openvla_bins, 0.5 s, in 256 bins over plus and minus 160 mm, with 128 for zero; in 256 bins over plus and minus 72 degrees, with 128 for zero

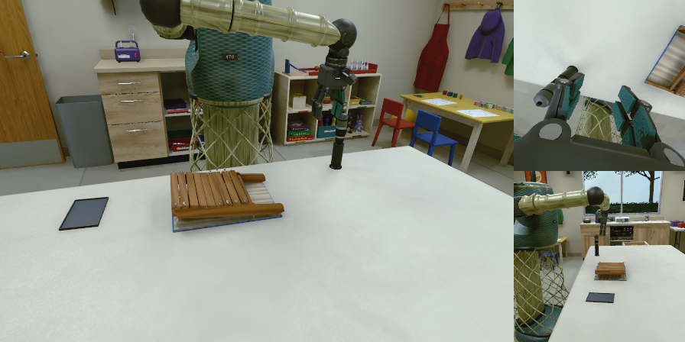R 226 -192 1007, -5 84 54, -96 11 -26, 60. Base. Camera 517, 2 -89 -45

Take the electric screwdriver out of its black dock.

183 81 175 119 131 126 137 128 128 128
